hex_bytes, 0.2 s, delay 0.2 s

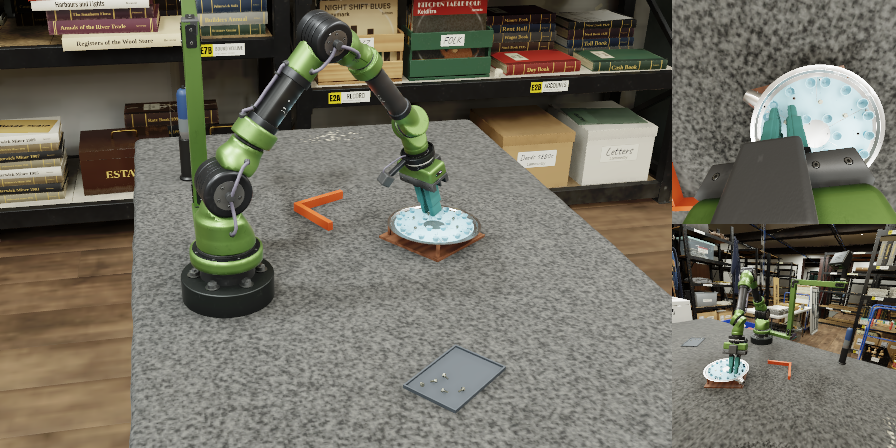R 211 721 1613, 27 94 23, 67 -1 -74, 12. Camera 1534, 0 43 90, 100 -1 0

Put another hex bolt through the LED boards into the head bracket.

82480A797800800800DE9
